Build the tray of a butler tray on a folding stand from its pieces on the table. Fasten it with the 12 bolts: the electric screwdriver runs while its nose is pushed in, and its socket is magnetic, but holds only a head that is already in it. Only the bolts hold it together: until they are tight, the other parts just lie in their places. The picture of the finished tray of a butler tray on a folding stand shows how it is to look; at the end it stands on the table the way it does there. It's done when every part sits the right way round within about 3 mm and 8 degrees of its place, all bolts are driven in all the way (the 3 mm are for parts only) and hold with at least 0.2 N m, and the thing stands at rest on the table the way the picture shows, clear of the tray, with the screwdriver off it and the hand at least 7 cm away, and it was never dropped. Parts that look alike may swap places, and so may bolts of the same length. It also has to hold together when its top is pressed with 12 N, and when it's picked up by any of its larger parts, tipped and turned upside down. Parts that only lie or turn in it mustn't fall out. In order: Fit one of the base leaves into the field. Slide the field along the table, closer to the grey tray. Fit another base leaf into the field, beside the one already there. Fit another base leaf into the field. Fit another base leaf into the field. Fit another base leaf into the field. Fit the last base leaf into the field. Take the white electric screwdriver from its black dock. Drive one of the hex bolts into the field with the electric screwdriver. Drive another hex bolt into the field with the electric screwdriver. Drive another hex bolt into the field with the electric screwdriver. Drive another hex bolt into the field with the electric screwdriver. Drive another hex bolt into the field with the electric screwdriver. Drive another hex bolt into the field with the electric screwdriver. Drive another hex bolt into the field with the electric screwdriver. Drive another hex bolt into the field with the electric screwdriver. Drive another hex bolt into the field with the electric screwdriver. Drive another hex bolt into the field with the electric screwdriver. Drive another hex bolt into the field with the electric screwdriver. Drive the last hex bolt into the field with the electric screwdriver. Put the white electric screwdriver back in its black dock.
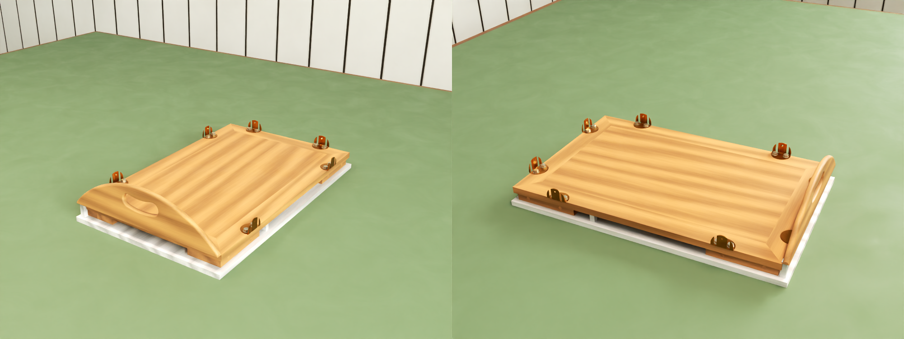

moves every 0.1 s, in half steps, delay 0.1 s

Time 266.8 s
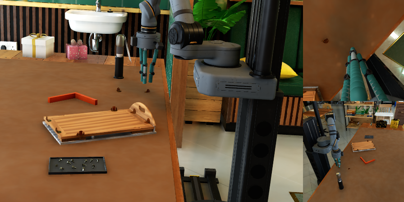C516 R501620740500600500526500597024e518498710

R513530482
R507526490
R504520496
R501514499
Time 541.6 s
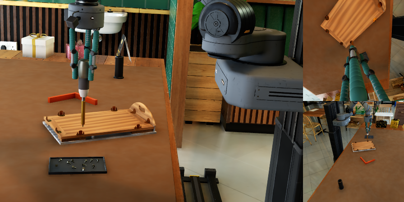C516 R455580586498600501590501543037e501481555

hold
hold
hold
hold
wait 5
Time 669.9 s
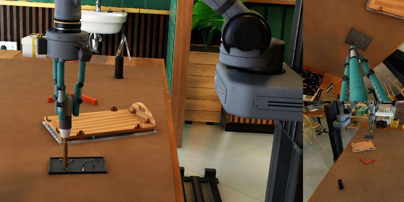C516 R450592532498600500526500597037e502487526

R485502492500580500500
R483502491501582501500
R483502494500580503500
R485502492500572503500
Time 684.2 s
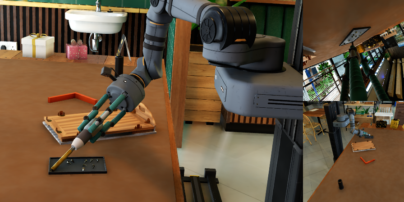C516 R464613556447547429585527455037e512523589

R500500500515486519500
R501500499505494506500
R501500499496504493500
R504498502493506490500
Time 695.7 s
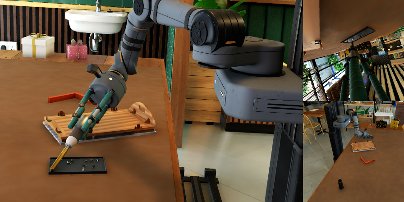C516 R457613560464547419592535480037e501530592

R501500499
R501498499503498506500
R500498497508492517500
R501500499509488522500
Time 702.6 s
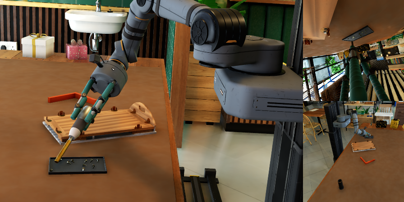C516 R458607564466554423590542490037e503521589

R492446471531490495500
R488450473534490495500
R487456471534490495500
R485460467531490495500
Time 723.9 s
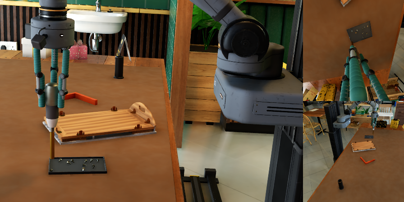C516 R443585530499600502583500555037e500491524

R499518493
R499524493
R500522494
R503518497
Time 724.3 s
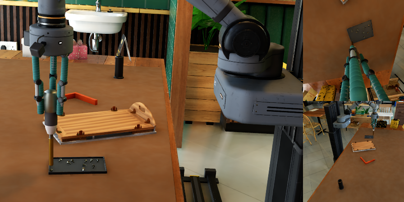C516 R442589528499600502583500555037e498493523

R503512500500506500500
R503504500500514500500
R504500502500532500500
R506500503500552500500
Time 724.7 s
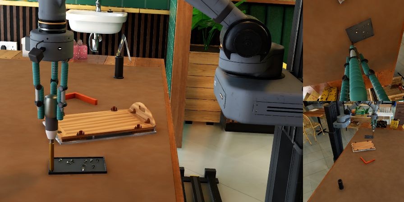C516 R443592528499600502588500548037e498495523

R506500500500560500500
R503500497500558500500
R500500497500542500500
R499498499500522500500
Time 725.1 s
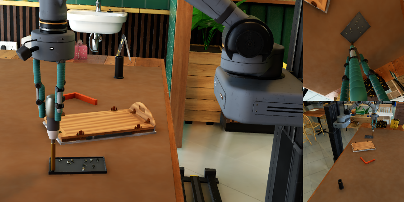C516 R444592528500600502600500508037e498495523

R497498497500508500500
R497496497
R500494497
R500492500
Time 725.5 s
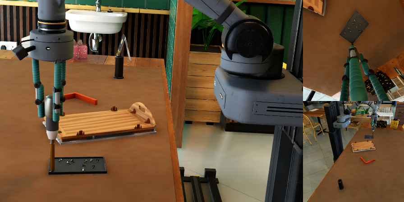C516 R443592528500600502600500502037e498496523

R504488502499500501500
R507486507496500504500
R514488517488500508500
R519492529481498512500
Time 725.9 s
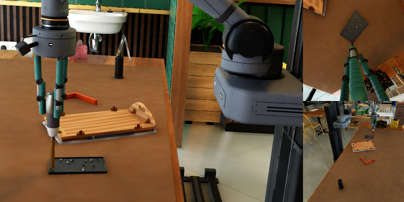C516 R444590529498600500600502502037e500494523

R526500539475496515500
R533506543473496518500
R535510544472498520500e546496555
R535512544472498520500
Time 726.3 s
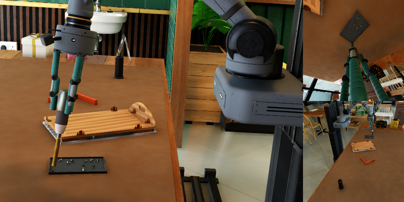C516 R450590537485597480599516502037e508490533

R533514541474496519500
R528516539474496519500
R528522539472496520500
R527524540472496520500e517542577
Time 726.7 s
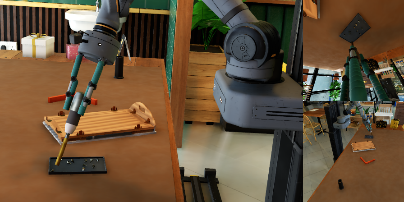C516 R457594546471587461595531500037e515492546

R526526539474496522500
R527530538475498523500e500546588
R523536536472498523500e491552596
R519538535474498522500
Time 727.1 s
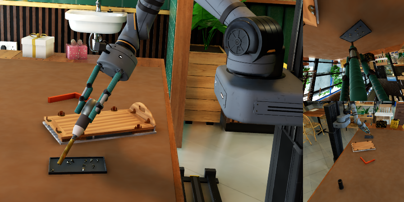C516 R463600554458571444588546493037e518501564

R519538532474498522500
R519534529475498520500
R514528520483500516500
R508522512488500511500
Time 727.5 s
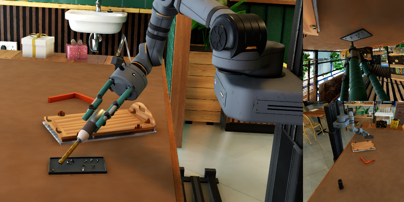C516 R466609561450552431580557485037e518518583

R505512506493500507500
hold
hold
hold
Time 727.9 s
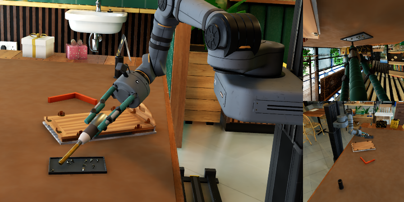C516 R467611562448546429578560482037e518526588

hold
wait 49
R500500497495504494500
R497502494489508486500
R493502490484514477500
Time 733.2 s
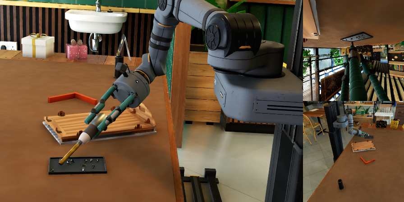C516 R467611561448547429579558481037e518525588

R491502487477520470500
R492502488480518472500
R495502491485512481500
R496504493490506490500
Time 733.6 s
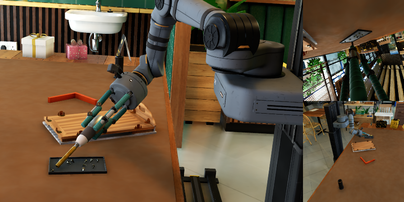C516 R466612559448547428585538464037e516525587

R496508496497502497500
hold
hold
hold
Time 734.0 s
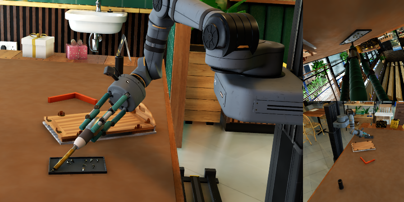C516 R465613558449546428586533460037e515526588

hold
hold
hold
hold
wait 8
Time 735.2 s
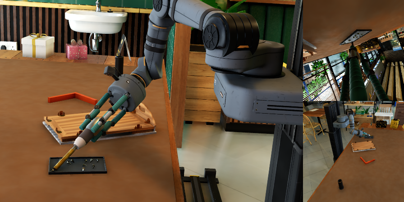C516 R465613558448547428586533460037e515526588

hold
hold
hold
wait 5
R499500499
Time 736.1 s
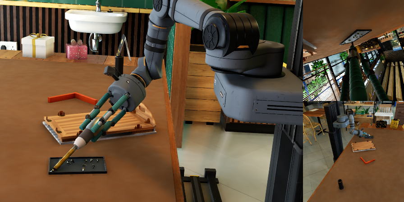C516 R465613558448547428586533460037e515526588

R497500497
R497500494
R497500494501500499500
R497500494
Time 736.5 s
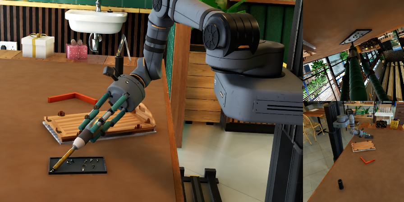C516 R464613557449546428586533460037e514526587

hold
R497500497499502496500
R499498499492508486500
R500498500487514477500
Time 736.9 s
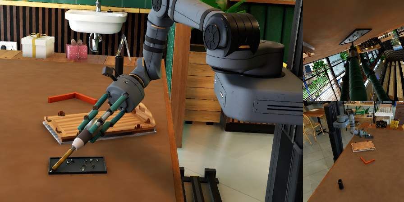C516 R464613556449547428586530458037e514526587

R501498501484514477500
R501500501485514478500
R500500500485514478500
R499500499491508487500
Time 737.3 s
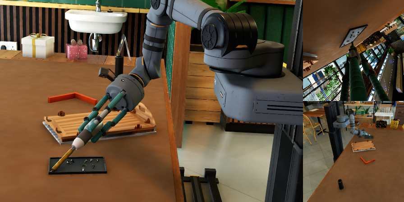C516 R464613556449547428584510447037e513525588

R499500499503498503500
R500498500514488517500
R500500500516486523500
R500500500518486525500
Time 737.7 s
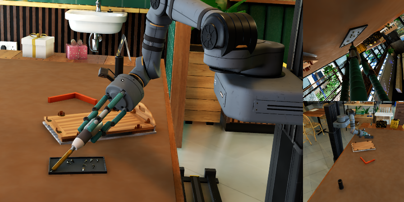C516 R464613556449547428585515450037e513525588

R500500500518486525500
R500500500516486523500
R500500500516486523500
R499500499518486522500
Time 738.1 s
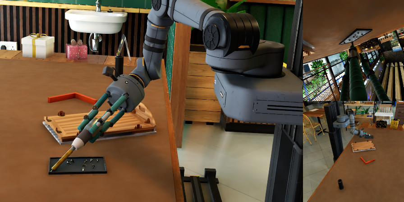C516 R464613556448546428585536462037e514526587

R499498499518486522500
R500500500515486522500
R500500500514486520500e506508492
hold
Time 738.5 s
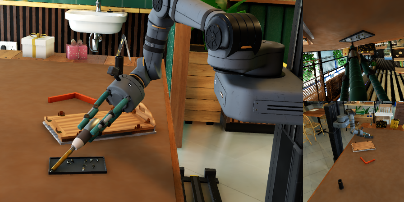C516 R464613556448546428581554477037e515526586

R500498497497504494500
R499498499488512481500
R500500503484514477500
R501498504486512480500
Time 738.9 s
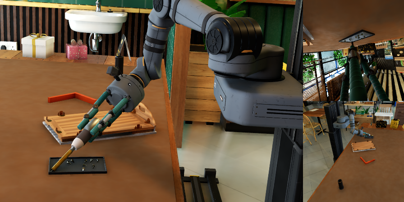C516 R463613556448547428583549472037e515526585

R504494504493508490500
R507492507
R508490512
R511492517
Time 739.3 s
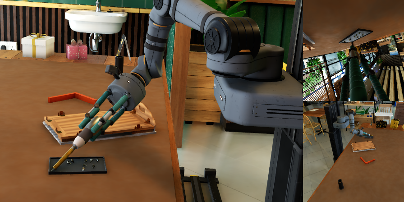C516 R465612557448547429584541466037e515525586

R516496523
R516498523
R509498513497500500500
hold
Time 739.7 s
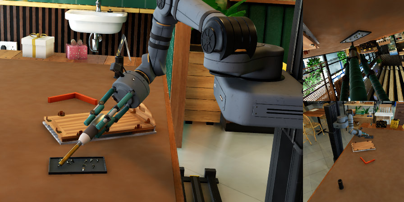C516 R467611562448547429584541466037e517525589

hold
hold
hold
hold
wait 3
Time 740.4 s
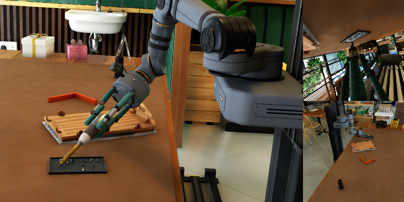C516 R467611562448547428585541466037e517525589

hold
hold
hold
hold
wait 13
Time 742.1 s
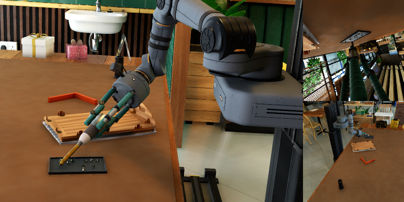C516 R467611562448547428585541466037e517525589

hold
hold
hold
hold
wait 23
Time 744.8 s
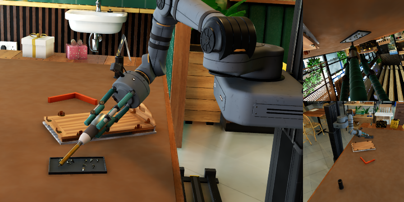C516 R467611562448547428585541466037e517525589

hold
hold
hold
hold
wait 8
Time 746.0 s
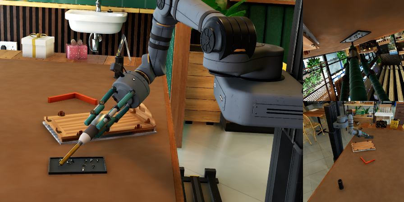C516 R467611562448547428585541466037e517525589

hold
hold
R499494501501500499500
R497482503504500499500
R494464508509500495500
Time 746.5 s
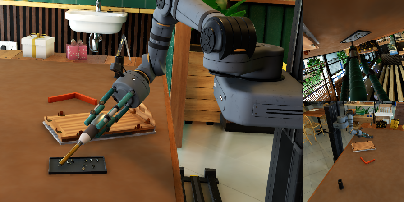C516 R467611562448547429585541466037e517524589

R490444515513500491500
R484432521520498486500
R481426523523498484500
R475432523525500482500
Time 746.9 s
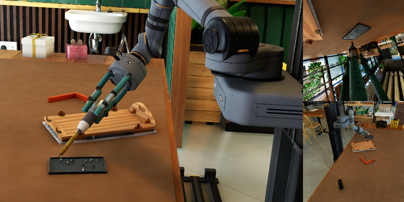C516 R465600565453559434588538470037e517510582

R471442522526500481500
R471452519526500481500
R470460517527500482500
R470466517527500482500
